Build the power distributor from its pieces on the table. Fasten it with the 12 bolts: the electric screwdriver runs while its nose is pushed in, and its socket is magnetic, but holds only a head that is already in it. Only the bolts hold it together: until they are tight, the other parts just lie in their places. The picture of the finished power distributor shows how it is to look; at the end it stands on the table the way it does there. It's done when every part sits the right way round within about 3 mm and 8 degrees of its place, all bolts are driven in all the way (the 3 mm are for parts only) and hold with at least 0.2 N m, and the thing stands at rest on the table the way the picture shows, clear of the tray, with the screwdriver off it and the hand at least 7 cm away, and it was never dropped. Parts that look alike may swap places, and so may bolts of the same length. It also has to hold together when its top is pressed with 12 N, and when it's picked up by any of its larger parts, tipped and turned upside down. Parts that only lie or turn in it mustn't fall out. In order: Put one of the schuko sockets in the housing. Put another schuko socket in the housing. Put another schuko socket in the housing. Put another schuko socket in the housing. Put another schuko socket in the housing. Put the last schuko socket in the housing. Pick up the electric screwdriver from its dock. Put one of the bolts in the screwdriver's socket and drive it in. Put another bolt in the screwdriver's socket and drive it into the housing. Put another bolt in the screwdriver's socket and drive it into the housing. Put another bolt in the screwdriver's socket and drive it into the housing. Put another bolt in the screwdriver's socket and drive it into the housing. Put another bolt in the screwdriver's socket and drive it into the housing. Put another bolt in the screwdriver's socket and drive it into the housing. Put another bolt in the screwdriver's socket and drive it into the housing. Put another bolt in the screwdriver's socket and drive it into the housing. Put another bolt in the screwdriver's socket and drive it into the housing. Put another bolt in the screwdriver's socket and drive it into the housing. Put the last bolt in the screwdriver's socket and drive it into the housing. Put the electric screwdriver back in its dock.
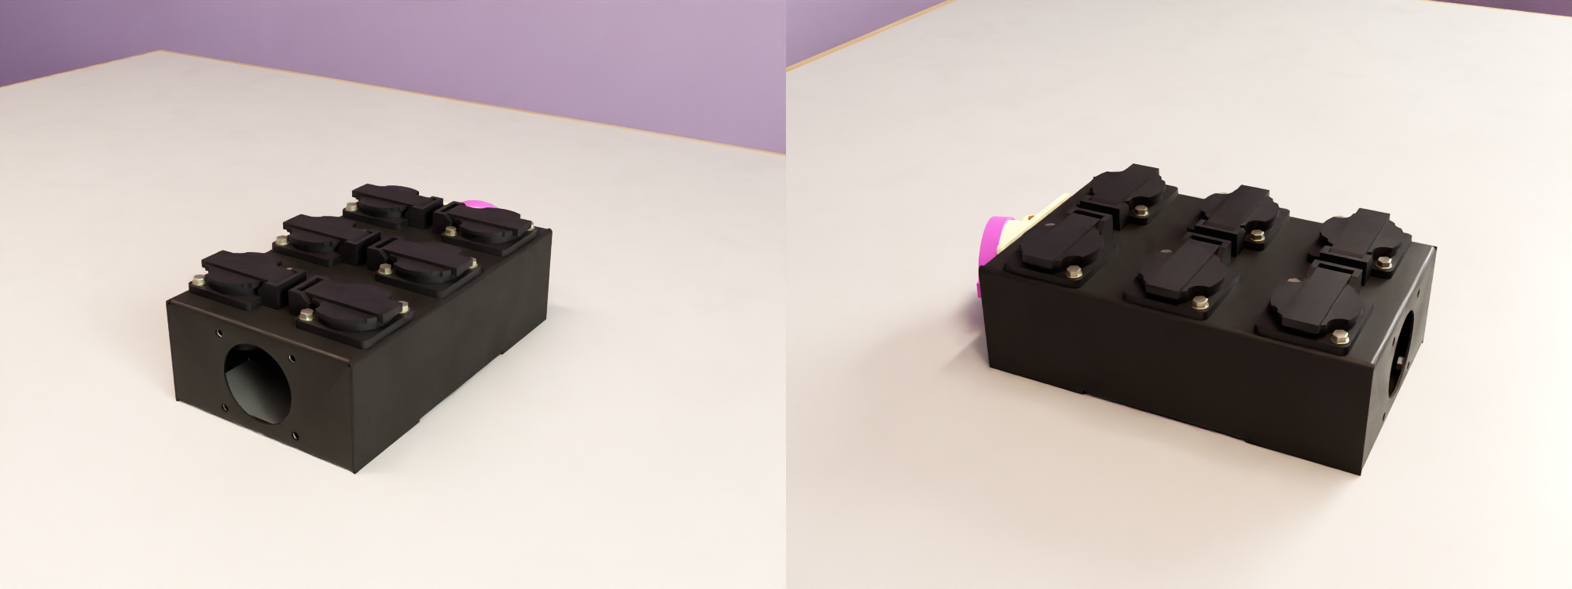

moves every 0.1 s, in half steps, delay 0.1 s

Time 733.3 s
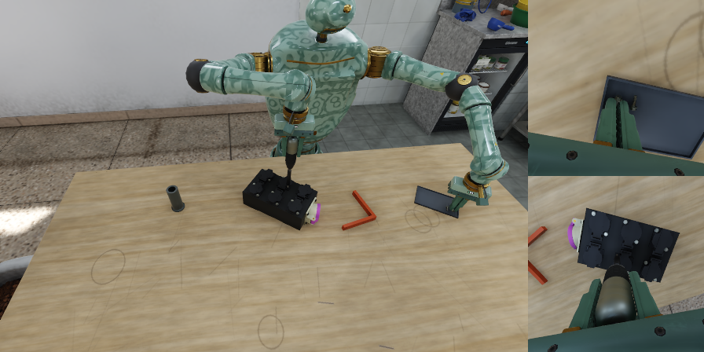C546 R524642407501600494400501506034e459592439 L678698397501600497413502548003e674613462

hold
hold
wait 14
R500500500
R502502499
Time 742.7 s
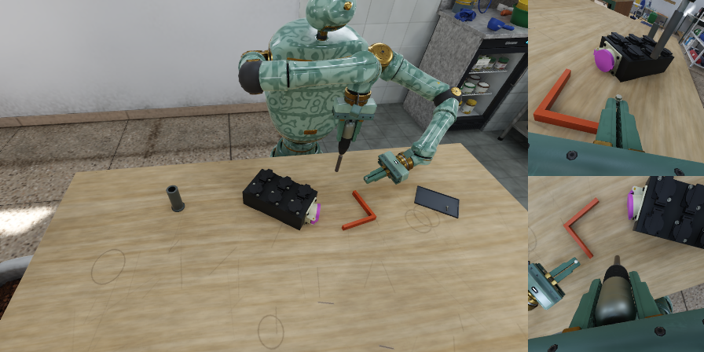C546 R567634414501600494400501506034e497588430 L590676414407525472470493595003e681645484

L424488515484512524500e449584501
L438494507491506514500
L447496502495504509500e460542492
L454498497e462536491
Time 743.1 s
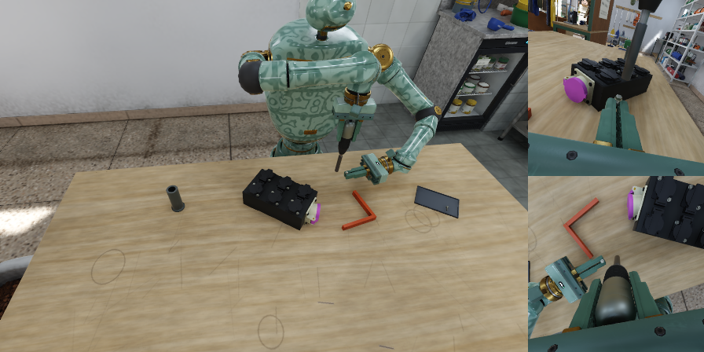C546 R567634415501600494400501506034e497588430 L575674416403508478478499598003e671659483

L462500496
L471500497e476520494
L486498497
hold
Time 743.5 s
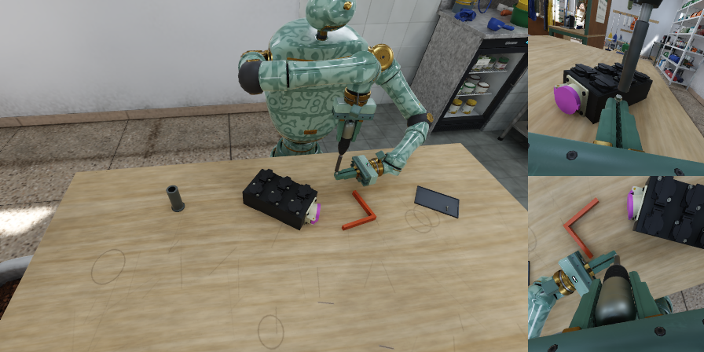C546 R567634415501600494400501506034e497588430 L567674415402506479479500598003e666663482

hold
hold
hold
L499498503
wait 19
R500500500
R497504497
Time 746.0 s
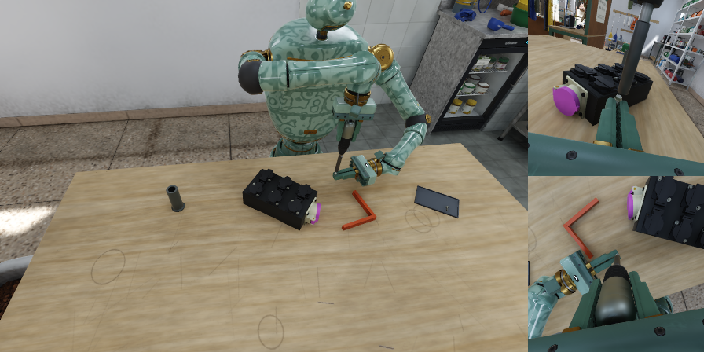C546 R567634414501600494400501506034e497588430 L567674415403507479479500598003e666663482

R497508497
R497508499
R501508502
R501508502
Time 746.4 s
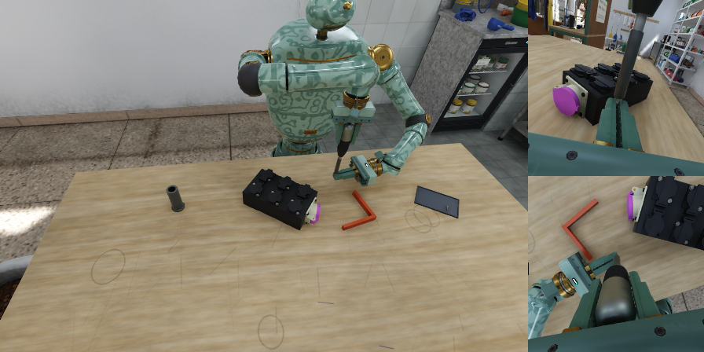C546 R566636414501600494400501506034e496589429 L567675415403507479479500598003e666663482

R501510502
hold
R499506503
hold
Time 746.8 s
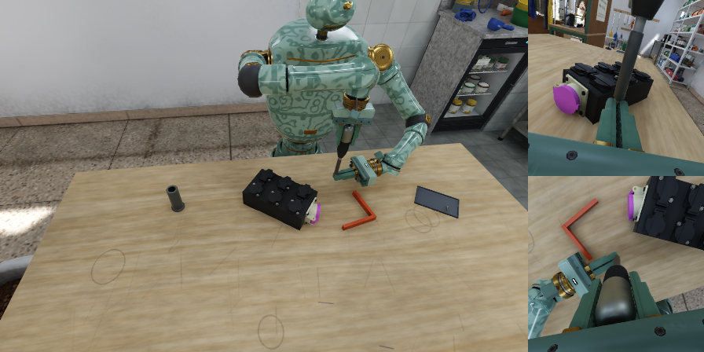C546 R566637414501600494400501506034e496590429 L567675415403507479479500598003e666663482

hold
R500504500
R501506502
R501506502
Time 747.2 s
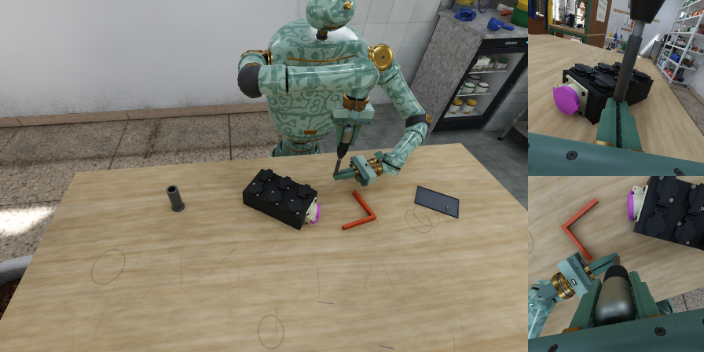C546 R566637414501600494400501506034e496590429 L567675415403507479479500598002e666663482

hold
R499506503
hold
hold
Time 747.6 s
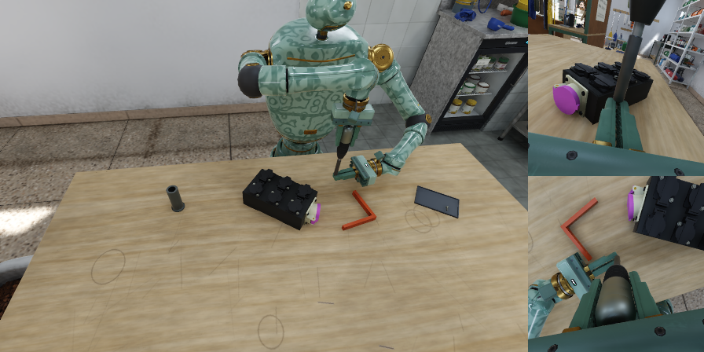C546 R566638414501600494400501506034e496590429 L567675415402507479479500598003e666663481

R500506500500500500500 L498496501
L500494500
L501494502499500503506
R499506503
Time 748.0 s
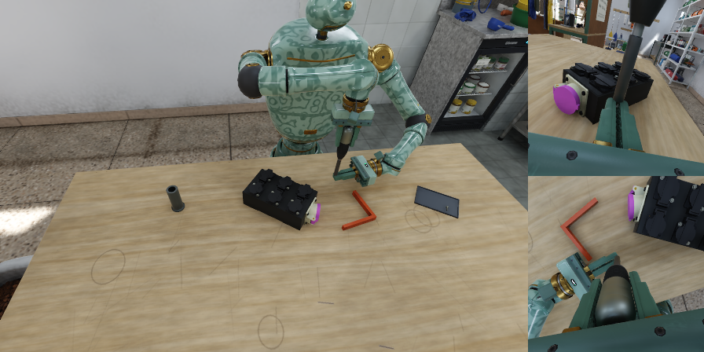C546 R566638414501600494400501506034e496591429 L568675415403507479479500598004e666663482

hold
hold
hold
R501506502 L500494500
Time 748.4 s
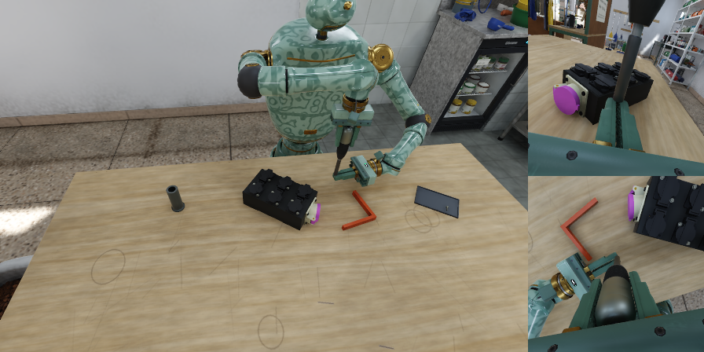C546 R566638414501600494400501506034e496591429 L567675415403507479479500598003e666663482

hold
hold
R499506503502502499490
R499506503502502499490
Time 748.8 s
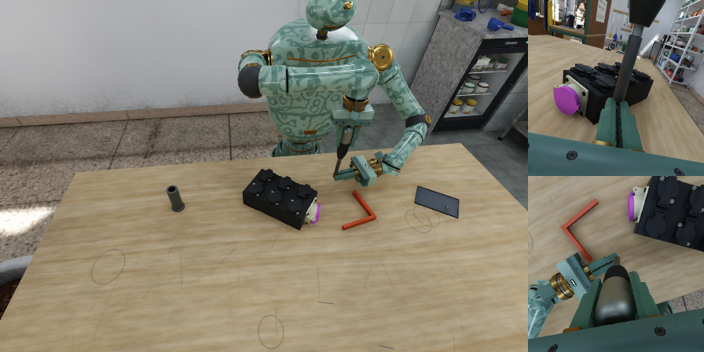C546 R566638414501600494400501506034e496591429 L567675415403507479479500598004e666663482

R499506503500500500490
Re498476507
hold
hold
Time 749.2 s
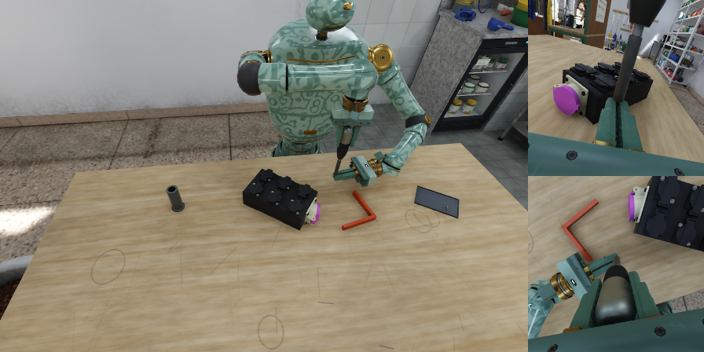C546 R566638414501600494400501506034e496587430 L567675415403507479479500598004e666664481

hold
hold
hold
hold
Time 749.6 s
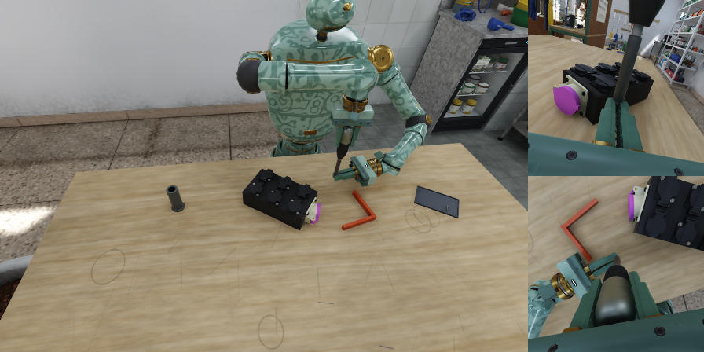C546 R567638414501600493400501506034e496587430 L567675415403507479479500598003e666664481

hold
hold
hold
R501508502
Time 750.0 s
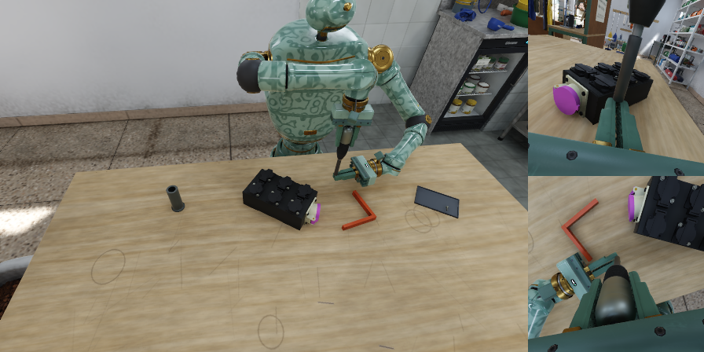C546 R566638414501600493400501506034e496587430 L567675415402507479479500598004e666664481

hold
hold
L501494502500500500500
hold
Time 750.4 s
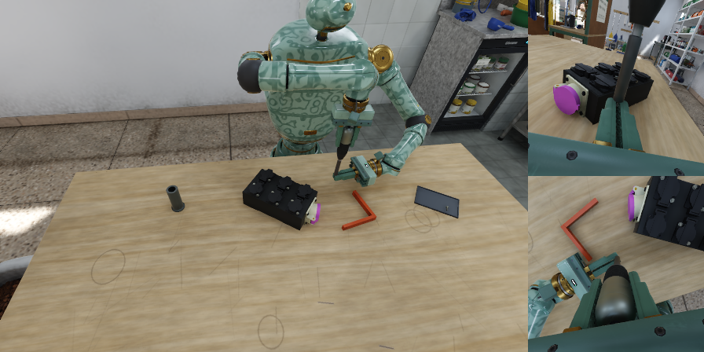C546 R567638414501600494400501506034e496587430 L567675415403507479479500598004e666664481

hold
L498494501
L498494501
hold
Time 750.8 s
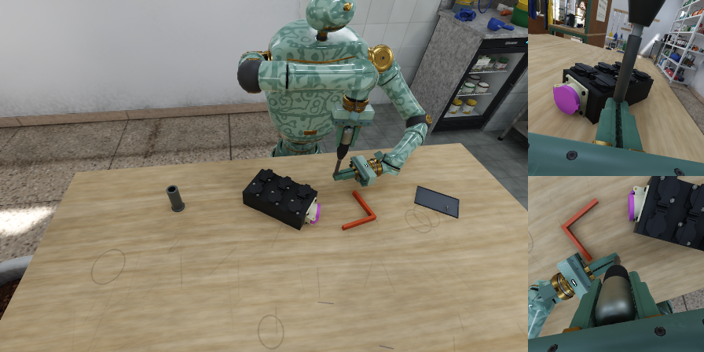C546 R567638414501600493400501506034e496587430 L567675415403508479479500598003e666663481

hold
hold
hold
hold
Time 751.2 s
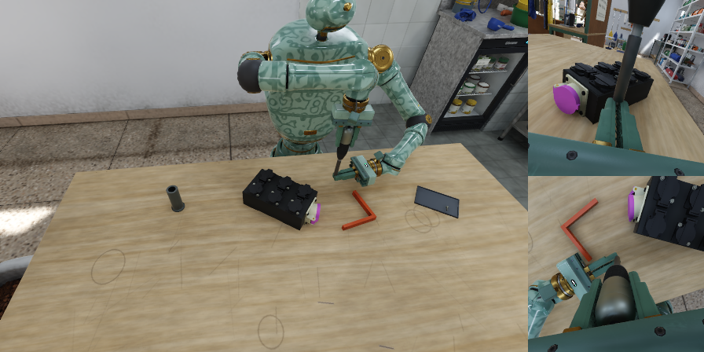C546 R567638414501600494400501506034e496587430 L567675415403508479479500598004e666663481

hold
hold
hold
hold
